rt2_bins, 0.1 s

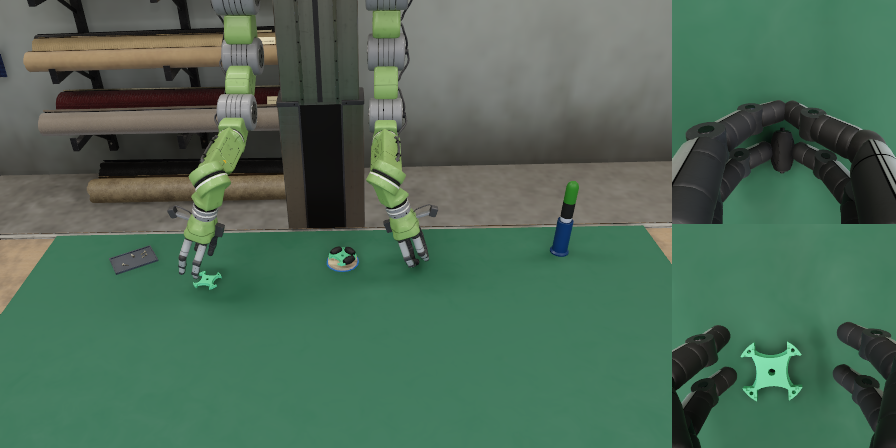R 509 -303 59, -6 -29 -96, -98 19 0, 79, tips 18 -48 147, 18 48 147, -18 48 147, -18 -47 147. L 473 263 25, 2 35 -94, 100 -5 0, 0, tips 18 5 145, 18 -5 145, -18 -16 146, -18 14 146. Base. Camera 1722 96 963, -83 -3 -55, -1 100 -3

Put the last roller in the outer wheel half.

0 128 128 128 128 128 128 94 128 128 128 128 128 128 128 128 128 128 128 128 128 128 131 128 128 128 254 128 128 128 128 128 128 128 128 128 128 128 128 128 128 128
